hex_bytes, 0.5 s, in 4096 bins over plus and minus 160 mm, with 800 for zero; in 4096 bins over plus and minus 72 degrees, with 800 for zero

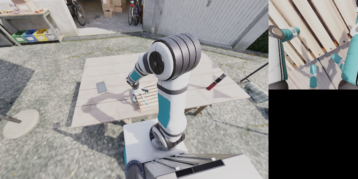R 51 709 437, 26 96 7, -93 27 -25, 100, tips 0 -58 146, 113 -37 129, 34 47 146, -34 47 146, -113 -37 129. Base. Head -11 55. Camera 1573, 0 82 58, 100 0 0

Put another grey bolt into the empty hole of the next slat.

7FA7BF8FD8008008005E6800800800800800800800800800800800800800800800800800800800800
